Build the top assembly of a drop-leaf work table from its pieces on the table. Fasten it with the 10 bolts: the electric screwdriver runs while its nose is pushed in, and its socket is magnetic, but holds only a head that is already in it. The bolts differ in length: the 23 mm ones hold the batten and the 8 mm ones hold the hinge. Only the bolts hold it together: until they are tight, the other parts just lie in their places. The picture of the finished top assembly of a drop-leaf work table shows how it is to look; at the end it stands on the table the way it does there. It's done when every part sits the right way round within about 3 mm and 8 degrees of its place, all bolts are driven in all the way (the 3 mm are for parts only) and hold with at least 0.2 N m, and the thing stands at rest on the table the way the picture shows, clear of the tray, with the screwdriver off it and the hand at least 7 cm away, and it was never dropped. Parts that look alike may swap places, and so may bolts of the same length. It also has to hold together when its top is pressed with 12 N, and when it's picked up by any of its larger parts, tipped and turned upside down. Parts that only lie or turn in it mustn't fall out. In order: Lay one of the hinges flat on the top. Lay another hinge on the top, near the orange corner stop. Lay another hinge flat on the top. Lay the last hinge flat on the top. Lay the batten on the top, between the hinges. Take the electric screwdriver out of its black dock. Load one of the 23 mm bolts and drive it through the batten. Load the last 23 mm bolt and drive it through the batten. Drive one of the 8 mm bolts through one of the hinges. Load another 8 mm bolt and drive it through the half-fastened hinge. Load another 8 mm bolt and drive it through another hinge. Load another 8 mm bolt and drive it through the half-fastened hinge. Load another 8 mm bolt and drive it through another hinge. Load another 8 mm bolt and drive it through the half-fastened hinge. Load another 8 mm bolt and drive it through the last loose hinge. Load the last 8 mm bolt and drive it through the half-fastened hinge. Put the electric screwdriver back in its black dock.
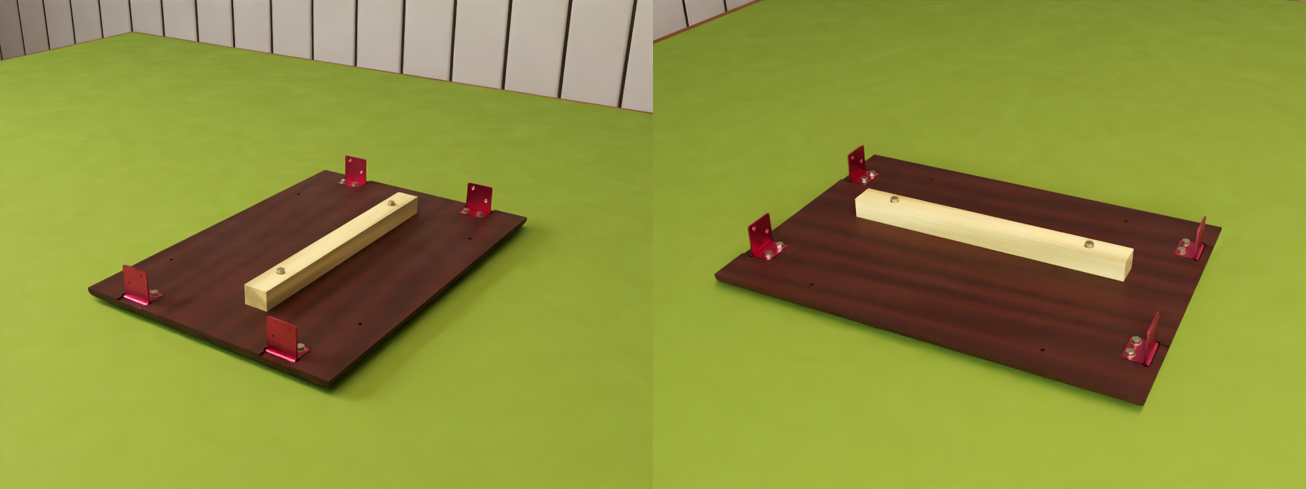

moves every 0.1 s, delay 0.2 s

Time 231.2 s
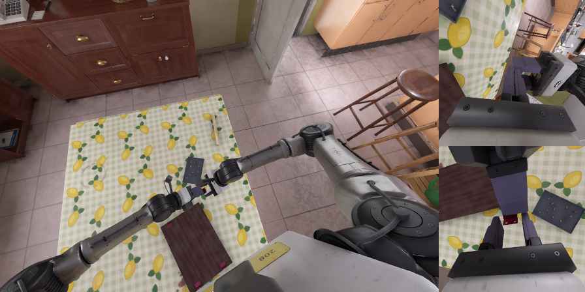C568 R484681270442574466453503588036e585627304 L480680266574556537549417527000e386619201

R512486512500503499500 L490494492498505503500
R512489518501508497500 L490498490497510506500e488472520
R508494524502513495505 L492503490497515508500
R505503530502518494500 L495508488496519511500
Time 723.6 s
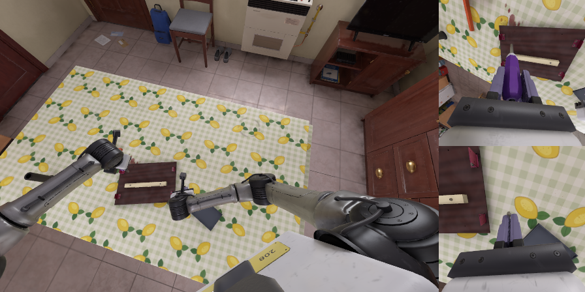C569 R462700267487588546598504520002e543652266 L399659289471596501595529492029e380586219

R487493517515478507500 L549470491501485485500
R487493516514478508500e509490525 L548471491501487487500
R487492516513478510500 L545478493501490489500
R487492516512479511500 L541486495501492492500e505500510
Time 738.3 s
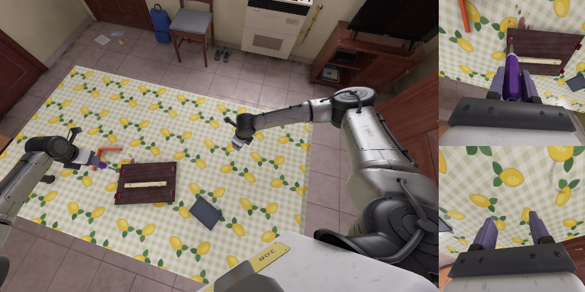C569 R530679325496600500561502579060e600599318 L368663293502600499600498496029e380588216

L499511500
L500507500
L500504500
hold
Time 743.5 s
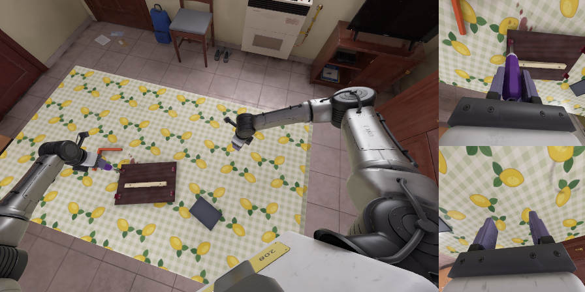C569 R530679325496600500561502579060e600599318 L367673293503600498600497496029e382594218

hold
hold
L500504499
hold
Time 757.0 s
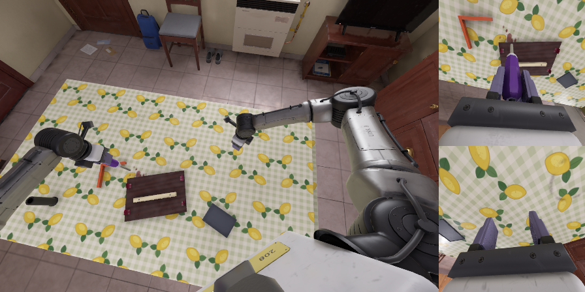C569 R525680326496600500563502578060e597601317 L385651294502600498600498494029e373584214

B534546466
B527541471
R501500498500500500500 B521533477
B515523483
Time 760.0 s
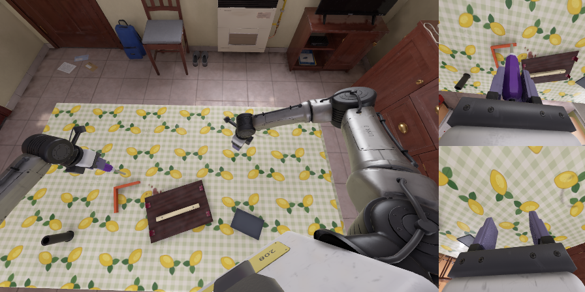C569 R534680326496600500561502579060e604600319 L388649284502600499600498497029e379582207

L465490465
L465491465e495489465
L465492465
L466493465
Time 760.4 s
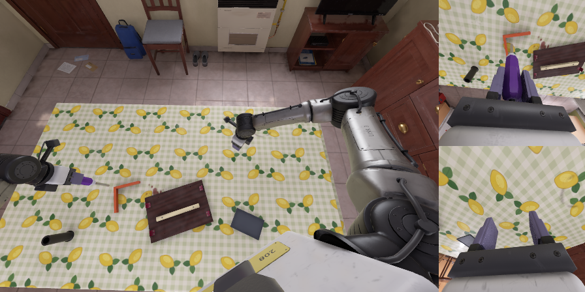C569 R534680326496600500561502579060e604600319 L373645269502600499600498497029e376579192

L467495464
L466494464
L466493465
L466492465
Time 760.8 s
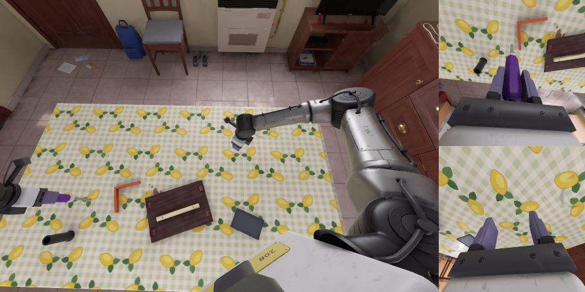C569 R527680324496600500562502578060e597600317 L351643255502600499600498495029e366576178

L466493465
L467493466
L467493465
L466492465
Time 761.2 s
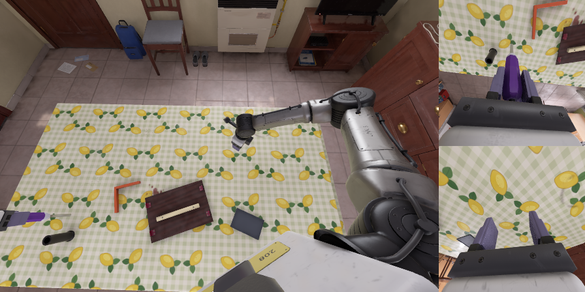C569 R527680324496600500562502578060e597600317 L336640239502600499600498495029e367574167

L466492465
L468495467
L474500472
L482503480
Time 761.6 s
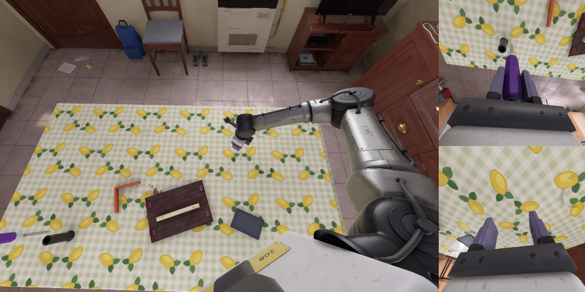C569 R527680324496600500562502578060e597600317 L321637224502600499600498495029e368572160

L489504489
L494504495
hold
hold
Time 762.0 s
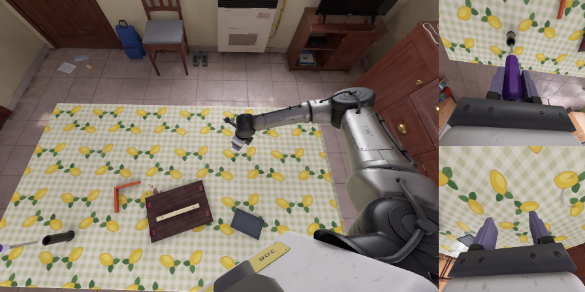C569 R527680324496600500562502578060e597600317 L314639216502600499600498495029e369572158

hold
L499499500
hold
hold
hold
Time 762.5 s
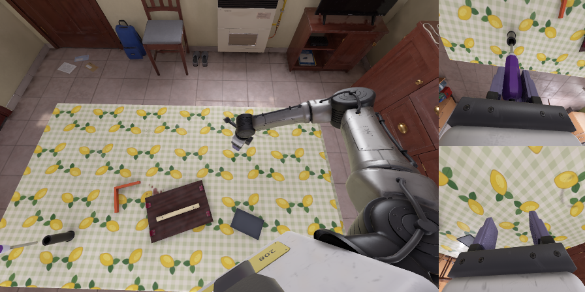C569 R527680324496600500562502578060e597600317 L314639216501600499600498495029e369573159

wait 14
L500501500
L500504500
L500510500
L499516501
L499523501
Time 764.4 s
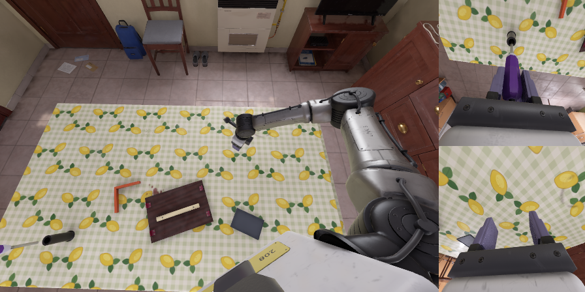C569 R527680324496600500562502578060e597600317 L314640216502600498600498495029e369573159

L500528500e498505508
L500531499
L500532499
L500534499
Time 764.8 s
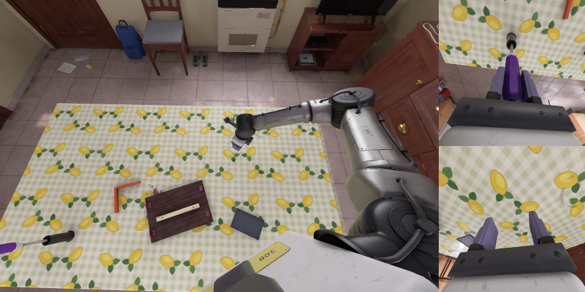C569 R527680324496600500562502578060e597600317 L314651216502600498600498495029e368575162

L499534500
L499529500
L499523500
L499516500
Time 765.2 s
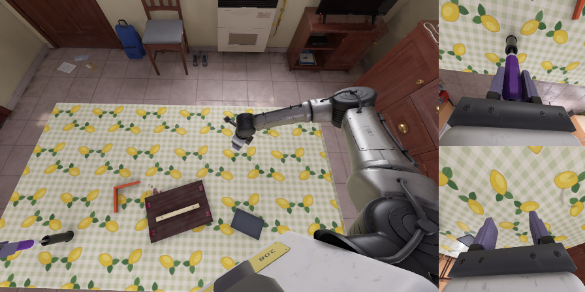C569 R534679326496600500561502579060e604600319 L321666214502600499600498497029e377581166

L500510500
L500505500
L500503501500500500521
hold
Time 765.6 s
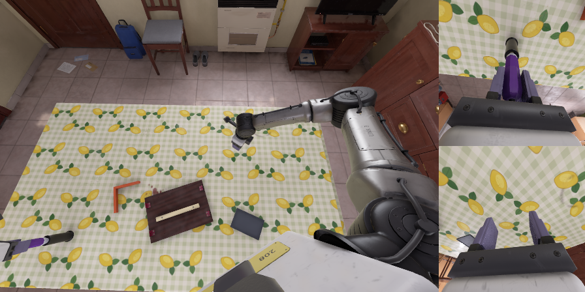C569 R534679326496600500561502579060e604600319 L321674214502600499600498497029e377585170

L499500500
hold
hold
hold
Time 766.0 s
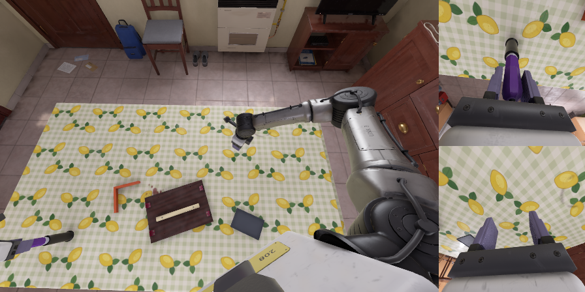C569 R533680326496600500561502579060e604600319 L321675215501600499600498497038e377586171

hold
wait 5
L500498500
L501495500
L501490500
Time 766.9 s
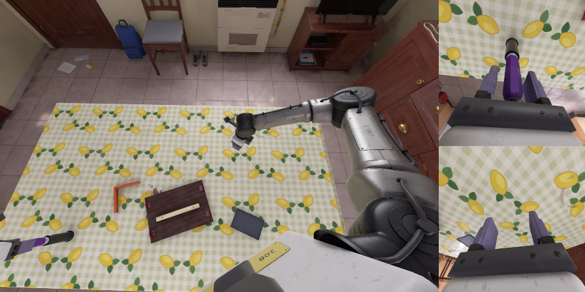C569 R533680326496600500561502579060e604600319 L321675215502600499600498497050e377586171

L500483500
L499477499
L499472499
L499467500500500500507
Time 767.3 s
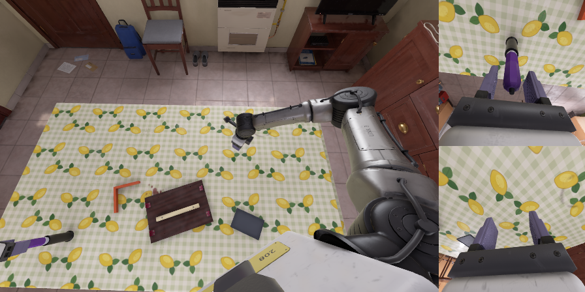C569 R533679326496600500561502579060e604600319 L321669214501600499600499497050e377583168

L499464500
L499465500500500500516
L500469501
L500474501500500499505e500489495
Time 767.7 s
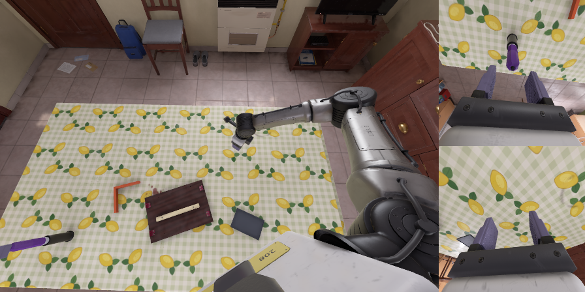C569 R533680326496600500561502579060e604600319 L321654214501600499600499497060e377578163

L501482501
L500490501500500500500
L500496500
hold
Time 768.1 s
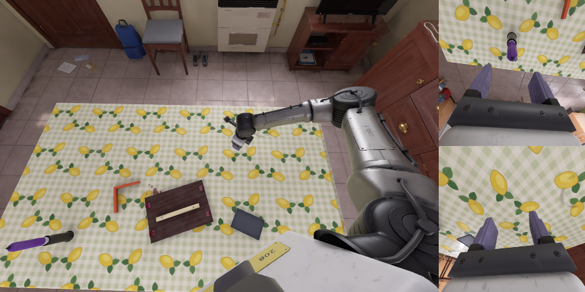C569 R533679326496600500561502579060e604600319 L321644215502600499600498497070e377573160

hold
hold
hold
hold
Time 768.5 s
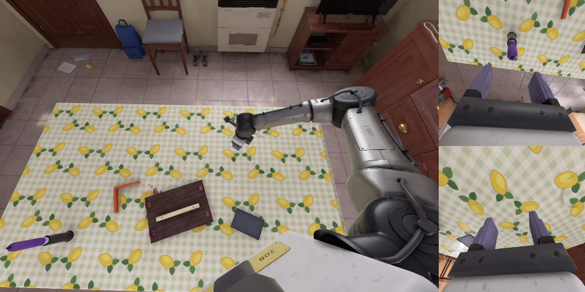C569 R533679326496600500561502579060e604600319 L321643215502600499600498497070e377573159

hold
hold
hold
hold
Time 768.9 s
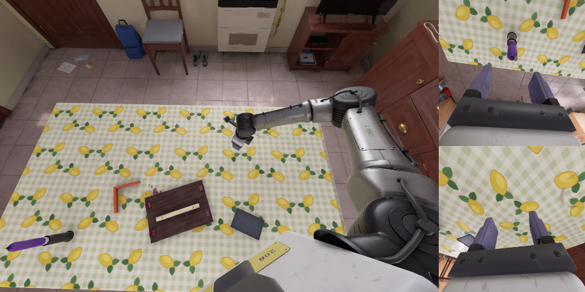C569 R533679326496600500561502579060e604600319 L321643215502600499600498497070e377573159

hold
hold
hold
hold
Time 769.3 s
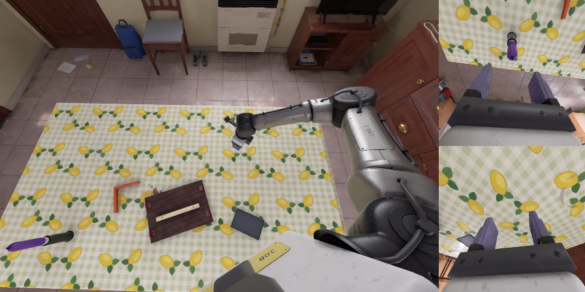C569 R533679326496600500561502579060e604600319 L321643215502600499600498497070e377573159

done
